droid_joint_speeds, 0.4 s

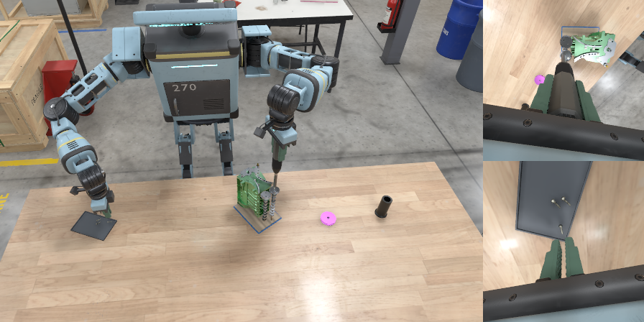R joints 74 55 -74 89 -108 78 117, 485 -370 61, -1 0 -100, -100 -9 1, 8. L joints 121 40 -87 82 -81 103 -27, 543 258 386, 0 0 -100, -94 -35 0, 31. Torso joints 475. Base. Camera 1338 77 1191, -69 6 -72, 9 100 0

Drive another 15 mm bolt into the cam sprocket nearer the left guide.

[-0.10, -0.08, -0.01, -0.16, -0.05, -0.15, -0.01, 0.92, -0.04, 0.02, -0.01, 0.03, -0.02, -0.04, 0.00, 1.00, 0.000, 0.000, 0.000, 0.000]
